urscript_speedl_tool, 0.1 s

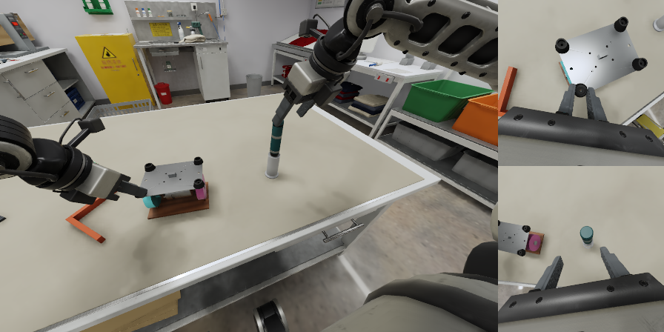R 96 169 367, -27 88 38, 81 0 58, 70. L -262 296 249, 19 88 43, 92 -1 -39, 22. Base. Head -21 42. Camera 415, 0 67 75, 100 0 0

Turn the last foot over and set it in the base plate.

speedl(in_tool([0.000, 0.000, 0.000, 0.00, 0.00, 0.00]), a=5) # right
rq_move(92) # right
speedl(in_tool([-0.005, 0.001, 0.012, 0.07, -0.04, 0.04]), a=5) # left
rq_move(172) # left
set_base([0.000, 0.000, 0.00])
set_head([0.00, 0.00])
